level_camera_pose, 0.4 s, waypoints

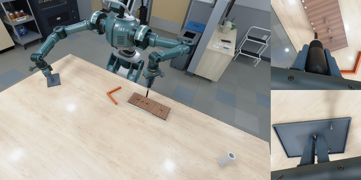R -611 832 889, 14 98 10, -55 0 84, 7. L 159 678 738, 0 100 -1, -88 0 -47, 33. Base. Camera 1612, 6 71 70, 100 -9 0
R347708472514598510445500584007 L540670434500600499412500453033 B500500500

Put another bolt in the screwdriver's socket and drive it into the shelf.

R347709472514598510445500584000 L540670434500600499412499453000
